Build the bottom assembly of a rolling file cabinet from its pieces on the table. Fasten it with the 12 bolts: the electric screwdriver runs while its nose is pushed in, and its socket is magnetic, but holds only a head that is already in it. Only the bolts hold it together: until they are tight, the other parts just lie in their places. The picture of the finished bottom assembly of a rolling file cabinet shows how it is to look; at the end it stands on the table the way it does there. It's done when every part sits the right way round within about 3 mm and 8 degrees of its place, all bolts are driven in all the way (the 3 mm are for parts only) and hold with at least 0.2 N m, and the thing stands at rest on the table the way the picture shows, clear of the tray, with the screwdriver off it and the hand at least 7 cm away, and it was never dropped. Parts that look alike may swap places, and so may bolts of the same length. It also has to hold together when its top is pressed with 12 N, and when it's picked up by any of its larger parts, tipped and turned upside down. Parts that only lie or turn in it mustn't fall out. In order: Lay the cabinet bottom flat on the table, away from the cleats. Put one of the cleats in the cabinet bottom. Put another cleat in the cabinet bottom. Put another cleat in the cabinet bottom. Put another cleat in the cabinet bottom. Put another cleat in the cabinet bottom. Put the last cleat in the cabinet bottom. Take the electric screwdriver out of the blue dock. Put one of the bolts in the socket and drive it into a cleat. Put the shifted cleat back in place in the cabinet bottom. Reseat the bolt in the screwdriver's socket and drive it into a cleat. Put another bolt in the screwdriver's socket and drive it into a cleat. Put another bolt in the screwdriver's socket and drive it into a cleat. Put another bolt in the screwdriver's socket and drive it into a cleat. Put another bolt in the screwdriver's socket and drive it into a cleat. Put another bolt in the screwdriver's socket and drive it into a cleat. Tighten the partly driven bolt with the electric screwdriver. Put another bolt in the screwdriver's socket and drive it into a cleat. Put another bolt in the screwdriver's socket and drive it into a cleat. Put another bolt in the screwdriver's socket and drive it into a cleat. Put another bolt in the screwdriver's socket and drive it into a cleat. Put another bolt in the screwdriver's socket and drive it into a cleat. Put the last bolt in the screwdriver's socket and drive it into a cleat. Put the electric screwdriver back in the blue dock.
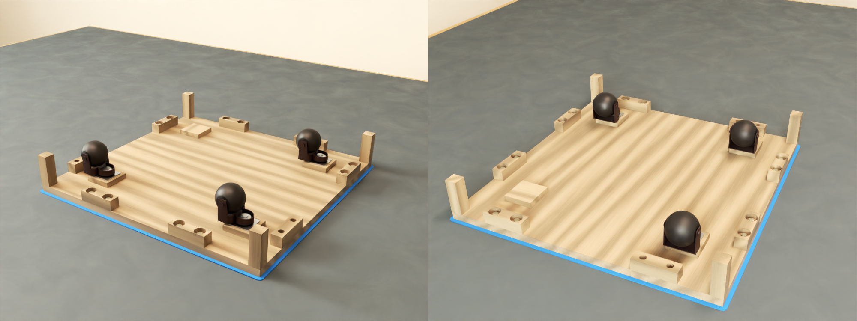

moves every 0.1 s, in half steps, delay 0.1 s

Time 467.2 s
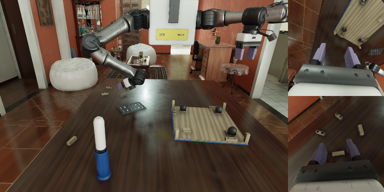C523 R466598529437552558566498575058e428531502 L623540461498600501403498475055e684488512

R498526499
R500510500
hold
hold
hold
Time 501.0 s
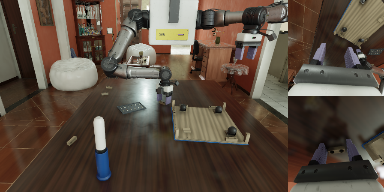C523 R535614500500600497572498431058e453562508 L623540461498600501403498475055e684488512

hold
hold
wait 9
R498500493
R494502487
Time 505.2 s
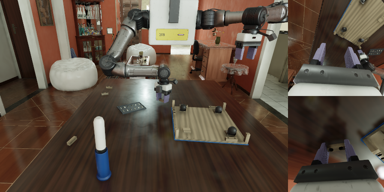C523 R533610498501600497572498431046e450560507 L623540461498600501403498475055e684488512

R512454441500522500500
R513470413500532500500
R513478401500538500500
R514478397500538500500
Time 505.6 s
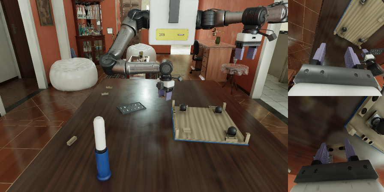C523 R535601484500600497559498419046e453556502 L623540461498600501403498475055e684488512

R516480400500538500500
R517482400498538499500
R516486400497538501500
R512490396497538501500
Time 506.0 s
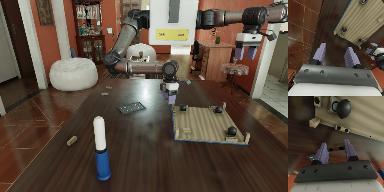C523 R538597463499600498535498406046e460553495 L623540461498600501403498475055e684488512

R512492396500538500500
R512496396498538499500
R512500403498538499500
R512506411498536499500e562486479
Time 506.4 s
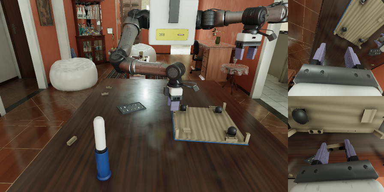C523 R541596441498600498508498400046e471549489 L623540461498600501403498475055e684487512

R510522434498526499500
R510542459497514501500
R506552483497506501500
R501552496
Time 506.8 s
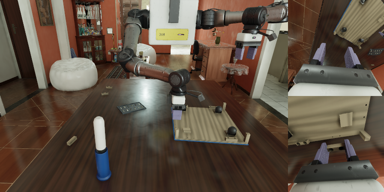C523 R543601428498600498492498400046e482547486 L623540461498600501403498475055e684487512

R497536501
hold
hold
hold
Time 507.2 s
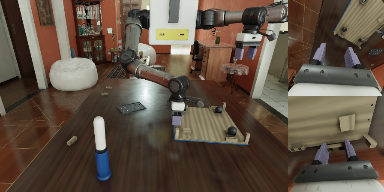C523 R543607429498600498491498400046e484549487 L623540461498600501403498475055e684487512

hold
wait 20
R500506500
R500518500502500501500
R502526501501500503500
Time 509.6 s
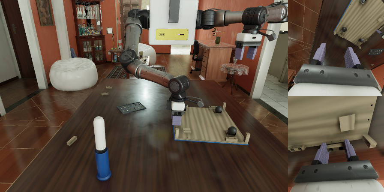C523 R543607428498600498491498400046e484549487 L623540461498600501403498475055e684487512

R502522501
R500514500
R497512501
R497510501
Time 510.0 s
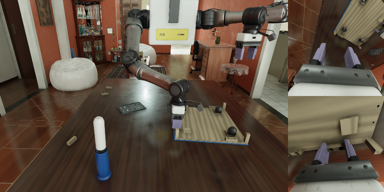C523 R543612429497600498491498400046e487550487 L623540461498600501403498475055e684487512

hold
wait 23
R499504502502500501514
R499504502502500501510
hold
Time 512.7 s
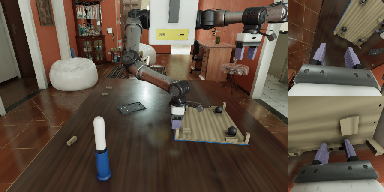C523 R543612429497600499492499400046e487550487 L623540461498600501403498475055e684487512

hold
hold
hold
hold
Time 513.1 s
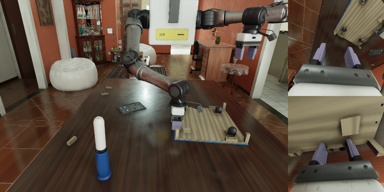C523 R543613429497600499492499400056e487550487 L623540461498600501403498475055e684487512

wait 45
R498486499
R498462499
R489440502
R471430509500502500500
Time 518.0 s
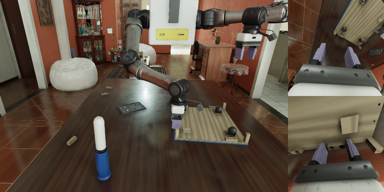C523 R543610429497600499492499400056e486549487 L623540461498600501403498475055e684487512

R446436522500506500500e423498507
R423448533500508500500
R408462540500508500500
R403466543500508500500
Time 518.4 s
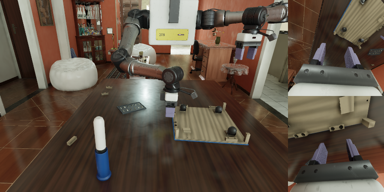C523 R533597433497600498488498401056e471548488 L623540461498600501403498475055e684488512

R401470542500508500500
R398470543503508499500
R398472543503508499500
R399470541502508501500e410486552
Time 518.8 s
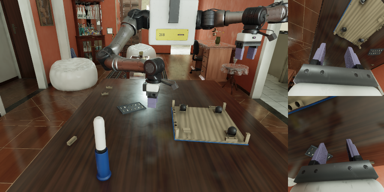C523 R513590441497600498483497401056e450547495 L623540461498600501403498475055e684488512

R402470540500508500500
R403470541500508500500
R401470542500508500500
R400470539502508501500
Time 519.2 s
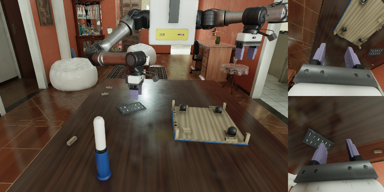C523 R493583450497600498477497403056e432543506 L623540461498600501403498475055e685487512

R400470539502510501500
R401472542500508500500
R401472542501508498500
R403474541501508498500
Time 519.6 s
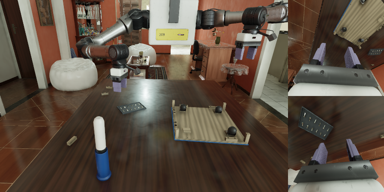C523 R472577458497600498471497404056e416535520 L623540461498600501403498475055e685487512

R419476533500508500500
R441482524500506500500
R466488514
hold
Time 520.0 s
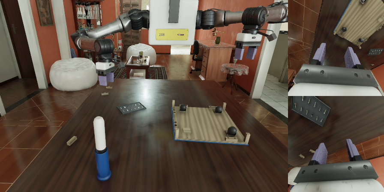C523 R455572465498600498467497406056e405525532 L623540461497600501403498475055e684487512

R497498501
hold
hold
hold
hold
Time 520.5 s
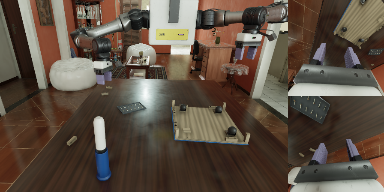C523 R453572466498600498466498406056e404523534 L623540461498600501403498475055e684487512

R500496500 L500494500
R500482500e501484498 L500480500e500482500
R500464500e501466498 L500464500e500462500
R501452498e503450499 L501452498e500450500
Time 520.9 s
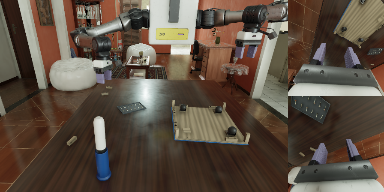C523 R453569466498600498466498406056e404523533 L623537461498600501403498475055e684486512

R500452500e502450501 L500454500e500450500
R500462500e502460501 L500462500
R500478500 L500478500
L500492500
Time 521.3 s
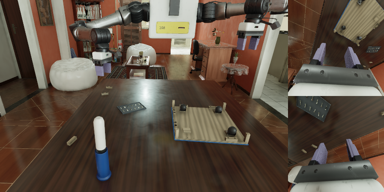C523 R453560466498600498466498406056e404513533 L623528461498600501403498475055e684476512

hold
hold
hold
hold
hold
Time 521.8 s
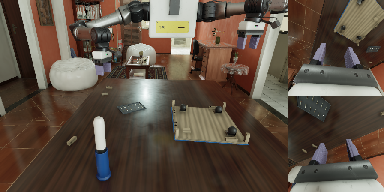C523 R453560466498600498466498406056e405512533 L623528461498600501403498475055e684475512

B500500503
B500499510
B500499522
B500498535
R502500501 B500497546
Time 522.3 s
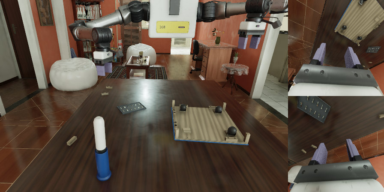C523 R456560463498600498469498405056e405512529 L625528463498600501404498472055e686475516

B500496556
B499496564
B499496572
B499496577
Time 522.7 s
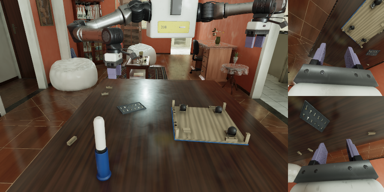C523 R472560450498600498484498401056e412512508 L640528476497600501409498458055e692475538

B499495581
B499495583
B498495583
B497496581
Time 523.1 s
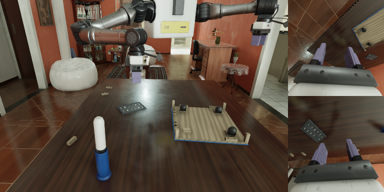C523 R500560437499600498506498400056e429512480 L658528500497600500421498438055e694475571

B498496576
B498496570
B498497563
B498498555
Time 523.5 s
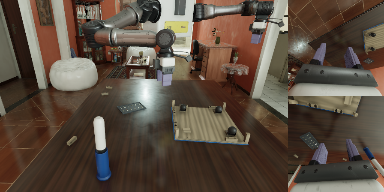C523 R530560431499600498528498404056e450512457 L669528527497600499437498423055e689475605

B498498545
B499498533
B499499520
B499500509
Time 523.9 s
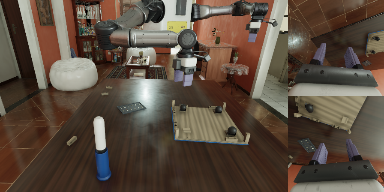C523 R548560431499600497541498409056e466512446 L673528545497600499448498415055e682475624

hold
hold
hold
hold
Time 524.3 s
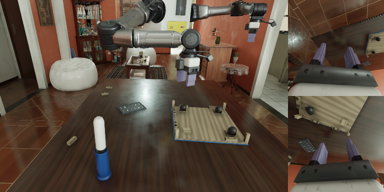C523 R550560431500600497542498409056e467512445 L673528547497600499449498414055e681475626

hold
hold
hold
hold
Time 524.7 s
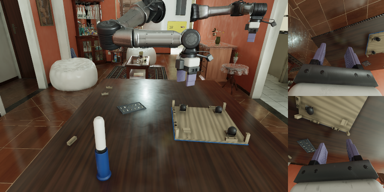C523 R550560431500600497542498409056e467512445 L673528547497600499449498414055e681475626

hold
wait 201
B499499497
B496496485
B491491466
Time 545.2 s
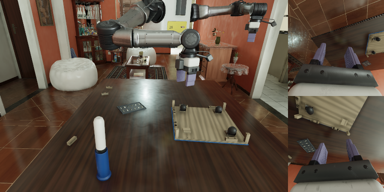C523 R549560431500600497542498409056e467512445 L673528546497600499449498414055e681475626

B486486449
B484483440
B485483441
B489486451
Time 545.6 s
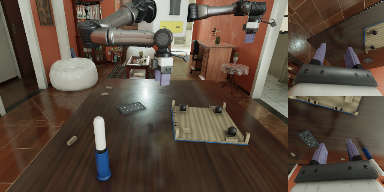C523 R520560431499600497528498404056e444512455 L659528527497600500437498423055e680475608

B493491469
hold
hold
hold
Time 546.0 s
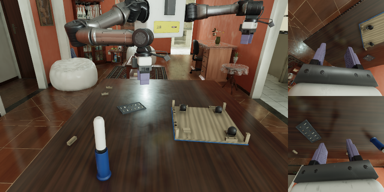C523 R504560433499600497521498402056e427512465 L651528518497600500431498428055e677475593

hold
hold
hold
hold
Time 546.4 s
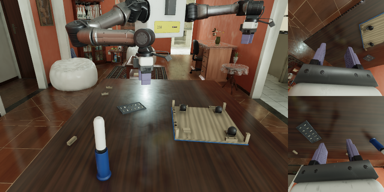C523 R505560433499600497521498402056e428512465 L652528518497600500431498428055e677475594

hold
hold
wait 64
R497502497500506500500
R486506491500520500500
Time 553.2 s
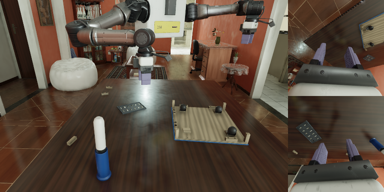C523 R505560433499600497521498402056e428512465 L652528518497600500431498428055e677475594

R472510482500536500505
R460512476500552500500
R455516472500562500500
R451518470500568500500
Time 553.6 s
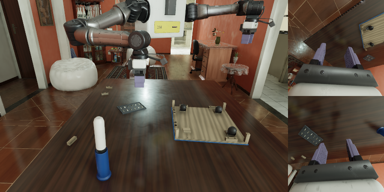C523 R499562429498600498492498400056e426511466 L652528518497600500431498428055e677475594

R450520472500568500500
R449520470500568500497
R450520468500566500500
R447522469500568500500
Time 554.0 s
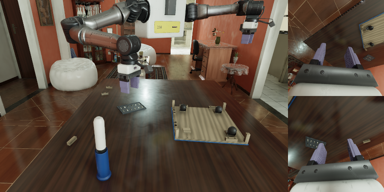C523 R489566422498600499446498416059e421509469 L652528518497600500431498428055e677475594

R444524472500568500500
R445524475500568500500
R445524475500566500500
R446524477500566500500
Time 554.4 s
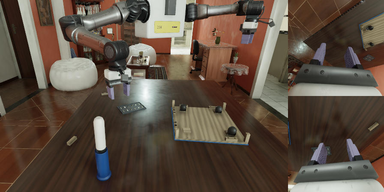C523 R477571416498600501413499451058e418507472 L652528518497600500431498428055e677475594

R448524478500568500500
R448524480499568502500
R446524479499568502500
R445526481500566500500
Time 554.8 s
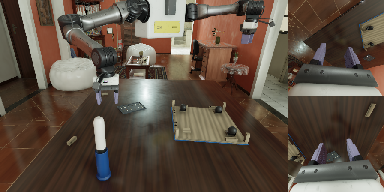C523 R465576411498600502400498497058e416506473 L652528518497600500431498428055e677475594

R445528483500566500500
R446526484500568500500
R446524484499568502500
R446522484499568502500
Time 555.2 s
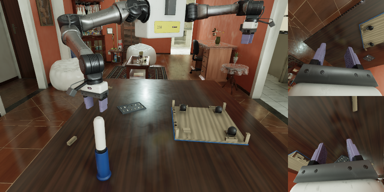C523 R453582408500600503410498544058e415506475 L652528518497600500431498428055e677475594

R446522486500566500500
R446522484498566499500
R448526484500568500500
R450530487500568500500
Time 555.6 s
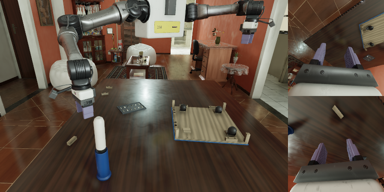C523 R441586405501600502441499581058e415507475 L652528518497600500431498428055e677475594

R453530490500566500500
R451528489499566502500
R451528487499568502500
R452530486500568500500
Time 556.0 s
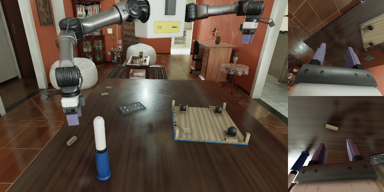C523 R431593404502600502485498599058e416510475 L652528518497600500431498428055e677475594

R458536488500560500500
R471548492500544500500
R482558496499528502500
R494560500
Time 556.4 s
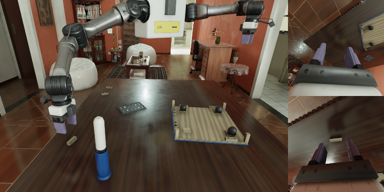C523 R423601402503600502523498597058e420516474 L652528518497600500431498428055e677475594

R499546502
R500524500500500500500
hold
hold
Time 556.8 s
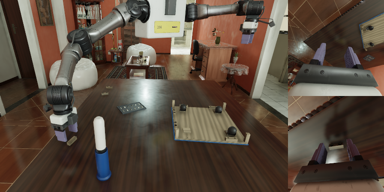C523 R423609403502600502527498596058e425523473 L652528518497600500431498428055e677475594

hold
hold
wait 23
R500508500500500500503
R499522497
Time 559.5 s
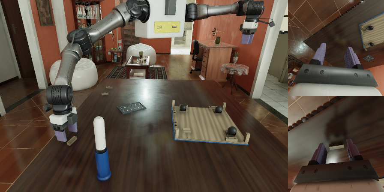C523 R423609402502600502527498596058e425523473 L652528518497600500431498428055e677475594

R499532497
R501530498
R502520501500500500496
hold
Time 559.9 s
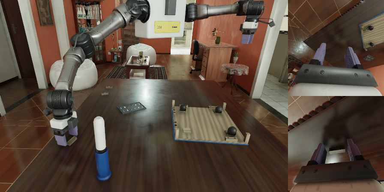C523 R423614402503600502527498596061e429527472 L652528518497600500431498428055e677475594

hold
R500500500500500500460
R500500500500500500460
R500500500500500500460
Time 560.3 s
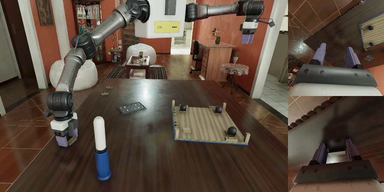C523 R423615402502600502527498596050e430528472 L652528518497600500431498428055e677475594

R500500500500500500490
R500500500500500500490
R500500500500500500490
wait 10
R500488500
R498468499
